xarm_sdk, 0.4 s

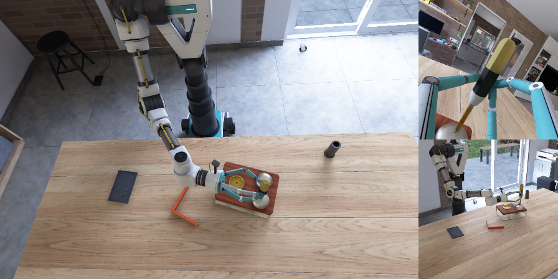R 645 273 981, 27 96 9, 96 -26 -5, 19, tips 0 -23 198, 4 11 195, -3 12 195. Base. Camera 908 167 1808, -49 -9 -86, -2 100 -9
arm.set_servo_cartesian([645.3, 273.3, 981.1, -27.0, -84.2, -78.3])
arm.set_gripper_position(90)
arm.move_thumb(0.0, -22.9, 198.3)
arm.move_index(4.0, 11.4, 195.1)
arm.move_middle(-3.2, 11.5, 194.7)
base.move(0.0, 0.0, 0.0)

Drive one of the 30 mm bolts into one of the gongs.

arm.set_servo_cartesian([643.8, 275.2, 974.9, -29.3, -84.6, -76.1])
arm.set_gripper_position(94)
arm.move_thumb(0.0, 9.2, 186.4)
arm.move_index(-17.5, -9.4, 182.0)
arm.move_middle(16.5, -9.4, 182.7)
base.move(0.1, -0.1, 0.0)
